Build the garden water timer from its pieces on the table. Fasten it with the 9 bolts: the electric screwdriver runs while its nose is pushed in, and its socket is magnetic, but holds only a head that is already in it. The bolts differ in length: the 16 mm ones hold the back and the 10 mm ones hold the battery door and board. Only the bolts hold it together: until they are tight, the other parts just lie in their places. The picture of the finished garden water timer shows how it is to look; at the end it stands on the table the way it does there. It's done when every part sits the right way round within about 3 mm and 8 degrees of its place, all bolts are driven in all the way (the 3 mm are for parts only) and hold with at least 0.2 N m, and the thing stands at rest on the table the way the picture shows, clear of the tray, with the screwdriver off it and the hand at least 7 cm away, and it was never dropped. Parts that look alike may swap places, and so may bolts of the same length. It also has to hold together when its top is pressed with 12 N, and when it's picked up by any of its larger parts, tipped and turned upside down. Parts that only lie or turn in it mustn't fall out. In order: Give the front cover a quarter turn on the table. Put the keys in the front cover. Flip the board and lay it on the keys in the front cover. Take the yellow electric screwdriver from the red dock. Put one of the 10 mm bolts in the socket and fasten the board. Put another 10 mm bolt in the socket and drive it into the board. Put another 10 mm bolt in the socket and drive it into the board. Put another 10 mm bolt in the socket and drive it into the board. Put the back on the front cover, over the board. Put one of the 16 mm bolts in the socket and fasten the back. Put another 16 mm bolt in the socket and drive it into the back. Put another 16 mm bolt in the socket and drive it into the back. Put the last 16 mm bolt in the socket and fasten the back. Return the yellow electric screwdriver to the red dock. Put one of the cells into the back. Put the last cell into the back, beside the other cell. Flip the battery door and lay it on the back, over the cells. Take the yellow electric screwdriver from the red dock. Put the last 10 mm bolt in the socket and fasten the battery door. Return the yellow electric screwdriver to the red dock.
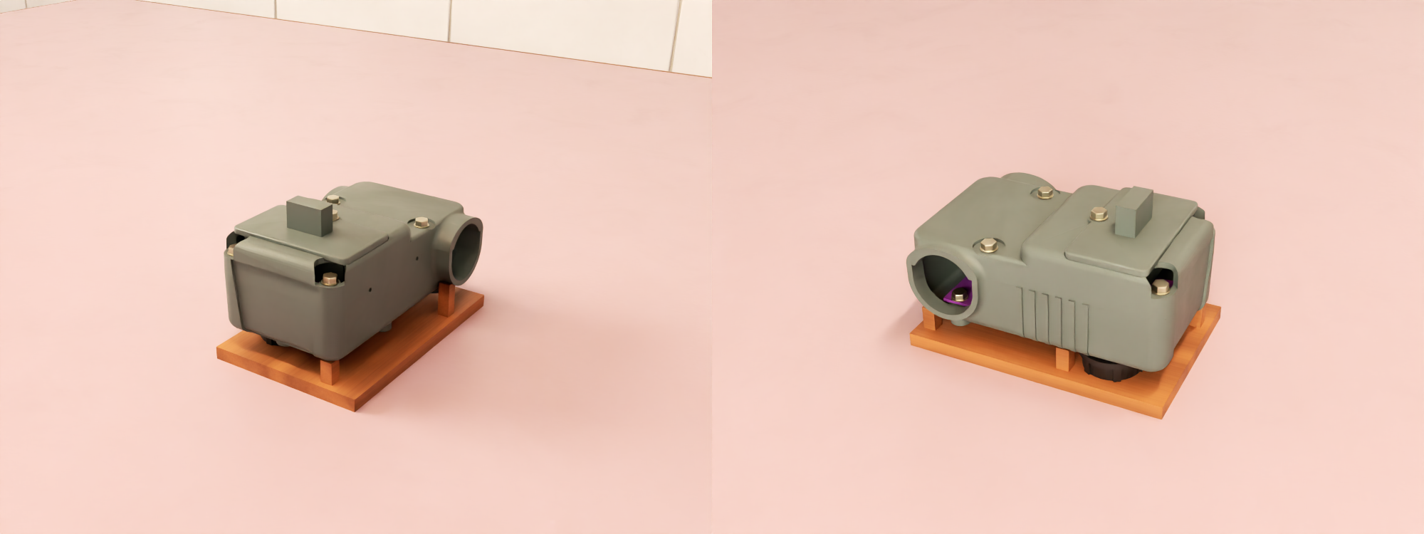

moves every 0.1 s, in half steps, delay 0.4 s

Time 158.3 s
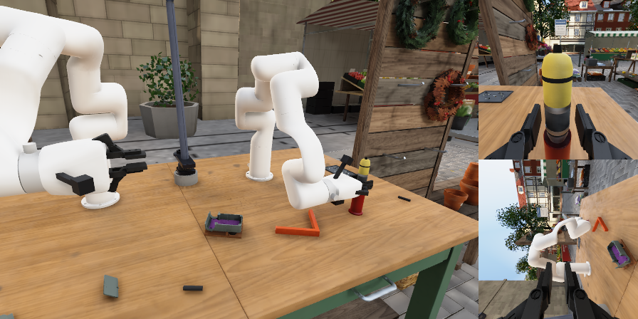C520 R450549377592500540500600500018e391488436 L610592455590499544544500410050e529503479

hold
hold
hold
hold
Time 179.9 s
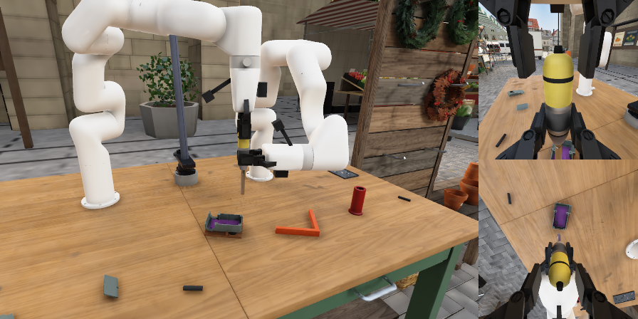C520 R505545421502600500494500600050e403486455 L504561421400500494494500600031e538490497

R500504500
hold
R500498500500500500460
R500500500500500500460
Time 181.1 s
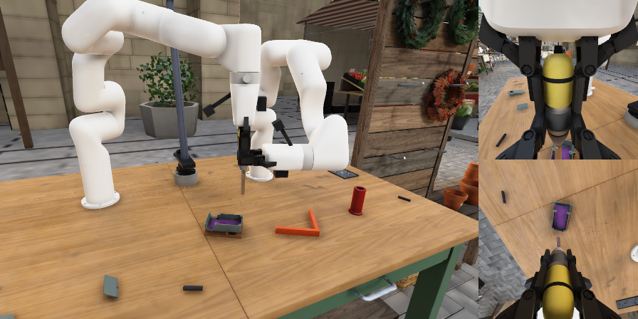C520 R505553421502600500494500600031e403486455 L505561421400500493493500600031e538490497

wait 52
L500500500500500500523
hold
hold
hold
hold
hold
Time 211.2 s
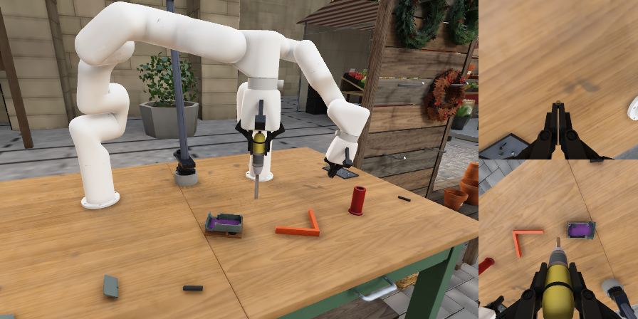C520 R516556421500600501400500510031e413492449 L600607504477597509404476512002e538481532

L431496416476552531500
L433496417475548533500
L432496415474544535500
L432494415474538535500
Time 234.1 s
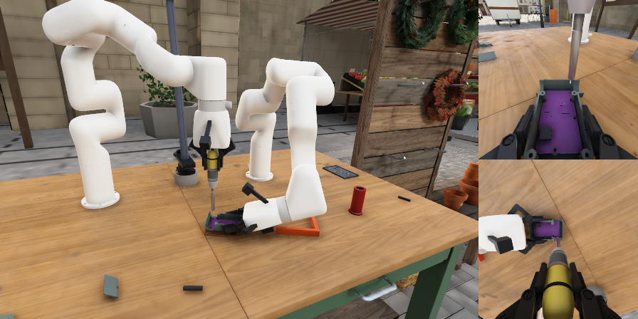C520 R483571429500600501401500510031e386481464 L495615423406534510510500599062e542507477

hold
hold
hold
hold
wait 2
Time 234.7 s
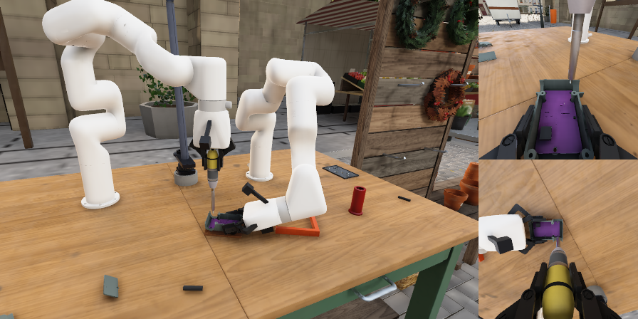C520 R483571429500600501401500510031e386481464 L495615423406534510510500599062e542507477

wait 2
R500502500
R502506501
R502510501
R501510503
R501512503
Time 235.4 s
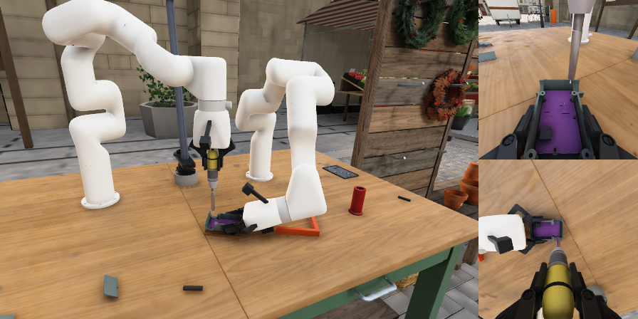C520 R483571429500600501401500510031e386481464 L495615423406534510510500599062e542507477

R501512503
R502512501
R502510501
R500512500
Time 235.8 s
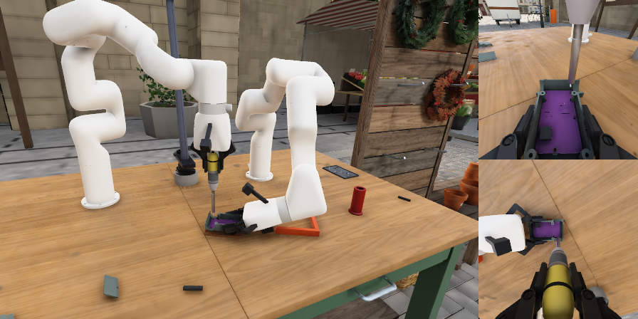C520 R484573429500600501401500510031e387481464 L495615423406534510510500599062e542507477

R500510500
R500508500
R500508500
R501508498
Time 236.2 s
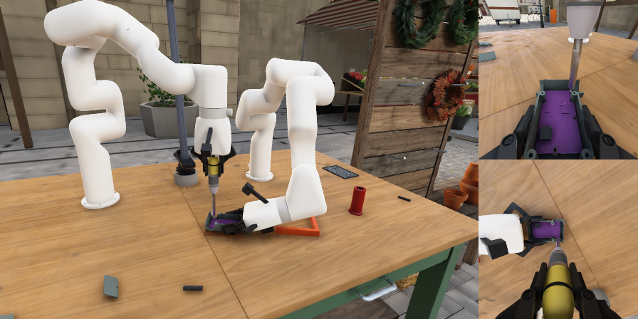C520 R484576430500600501401500510031e388482463 L495615423406534510510500599062e542507477

R502508501
R500500500
hold
hold
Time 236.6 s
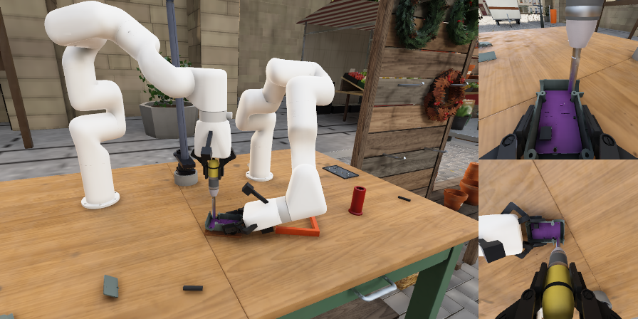C520 R484578430500600501401500510031e389482463 L495615423406534510510500599062e542507477

hold
hold
hold
hold
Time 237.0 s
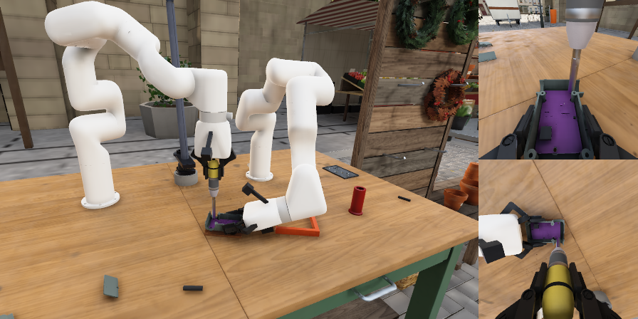C520 R484578430500600501401500510031e389482462 L495615423406534510510500599062e542507477

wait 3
R500502500
R500506500
R500508500
R498510499
R497510501
R497510501
R499508502
hold
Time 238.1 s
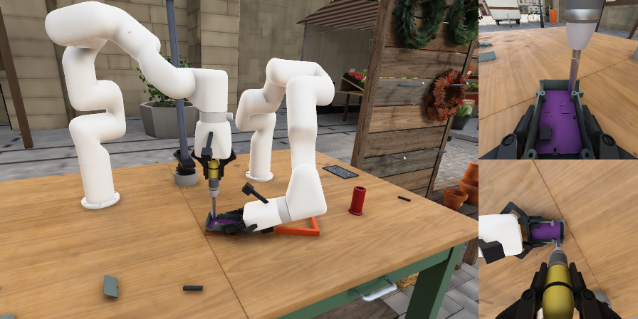C520 R484578430500600501401500510031e389482462 L495615423406534510510500599062e542507477

hold
hold
hold
hold
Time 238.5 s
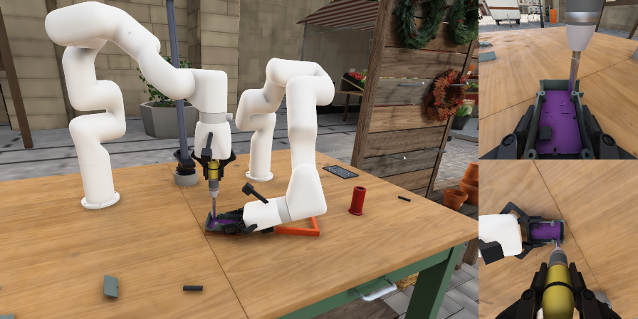C520 R484579430500600501401500510031e389482462 L495615423406534510510500599062e542507477

hold
hold
hold
R499508502
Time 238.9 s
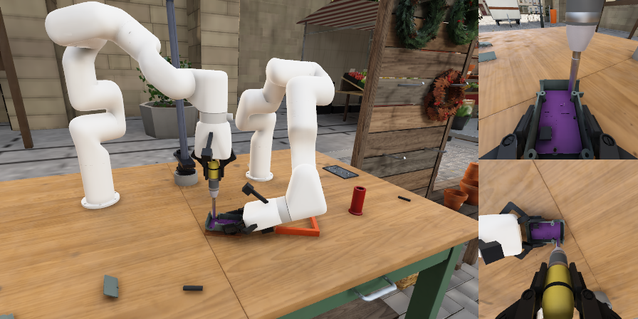C520 R484579430500600501401500510031e389482462 L495615423406534510510500599062e542507477

hold
R497510501
hold
R498508499500500500500
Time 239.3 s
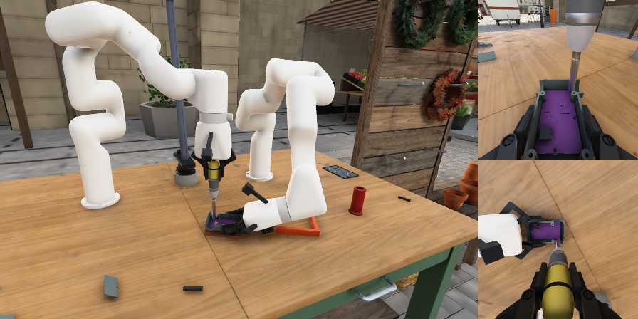C520 R484579430500600501401500510031e389482462 L495615423406534510510500599062e542507477

hold
hold
R498510499
hold
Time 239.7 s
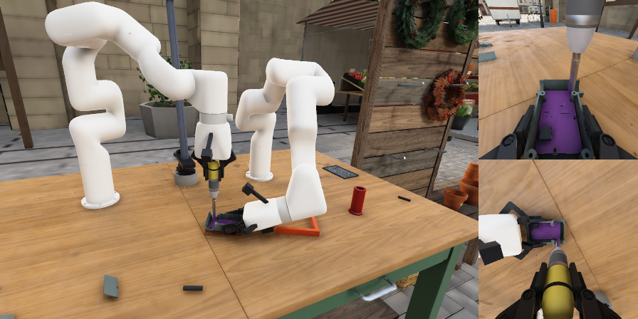C520 R484579430500600501401500510031e389482462 L495615423406534510510500599062e542507477

hold
R500508500
hold
R497508501
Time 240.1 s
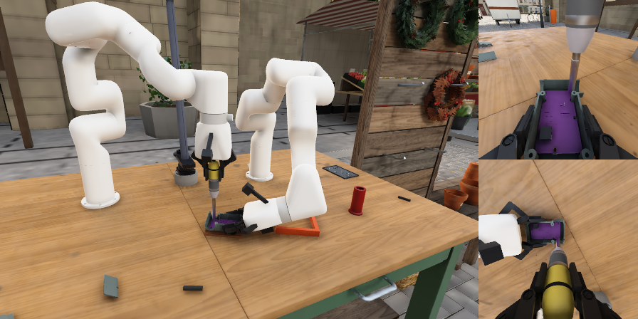C520 R484579430500600501401500510031e389482462 L495615423406534510510500599062e542507477

hold
hold
hold
hold
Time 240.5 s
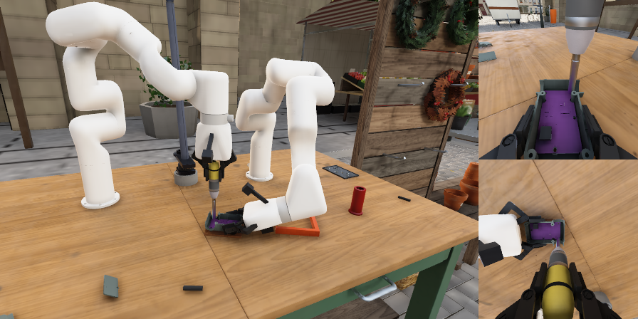C520 R484579429499600501401499510031e390482462 L495615423406534510510500599062e542507477

R497508501
hold
R497508501
R497508501
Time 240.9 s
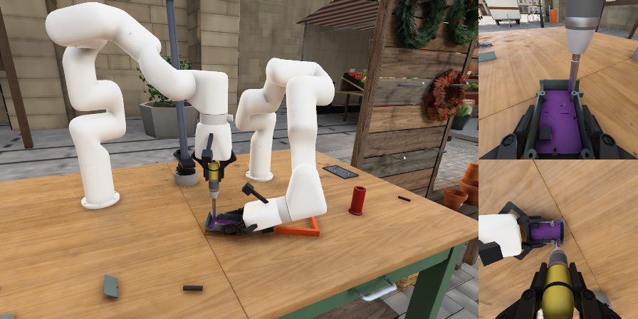C520 R484579430500600501401500510031e390482462 L495615423406534510510500599062e542507477

hold
R497508501
hold
hold
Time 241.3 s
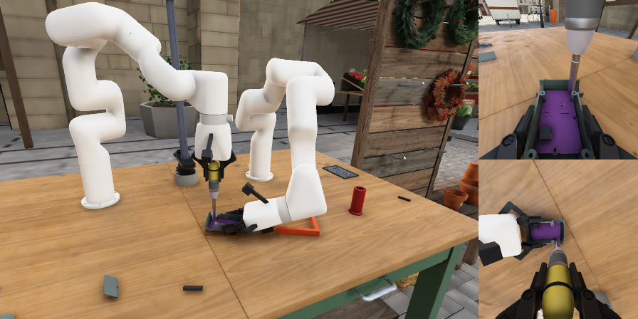C520 R484580430500600501401500510031e389482462 L495615423406534510510500599062e542507477

hold
hold
hold
hold
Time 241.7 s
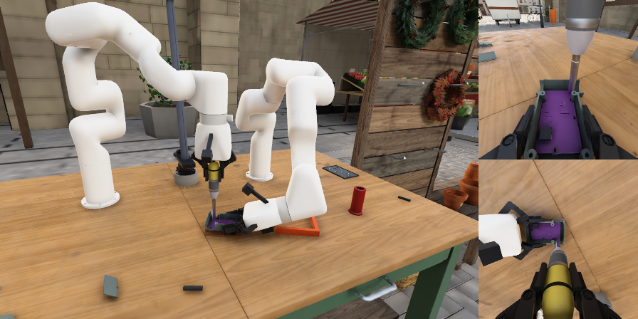C520 R484580430500600501401500510031e389482462 L495615423406534510510500599062e542507477

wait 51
R497502501500494500500
R497496501500490500500
R499488502
R499478502
R501464503
R502452501 L504500500500500500516
R497446503 L503500499500500500500
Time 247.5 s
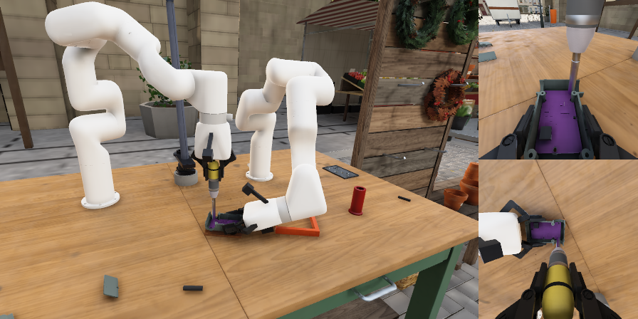C520 R484579430500600501400500506031e389482463 L495615423406534510510500599062e542507477

R497434501
R498424499
R502420496
R509416495
